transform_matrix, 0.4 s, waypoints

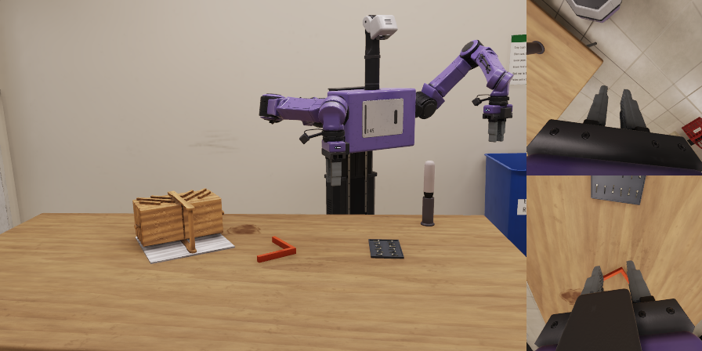R 516 -459 984, 0 0 -100, 97 -24 0, 41. L 460 261 1043, 0 0 -100, 0 100 0, 24. Base. Camera 1775 -1192 1324, -91 36 -21, 38 92 -4
right matrix: 0.242 0.970 0.004 0.516 0.970 -0.242 -0.003 -0.459 -0.002 0.004 -1.000 0.984; gripper: 0.041
left matrix: -1.000 0.000 0.005 0.460 0.000 1.000 -0.003 0.261 -0.005 -0.003 -1.000 1.043; gripper: 0.024
base: 0.000 0.000 0.000

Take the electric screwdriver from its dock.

right matrix: 0.608 0.794 0.002 0.496 0.794 -0.608 -0.002 -0.298 -0.001 0.003 -1.000 0.999; gripper: 0.056
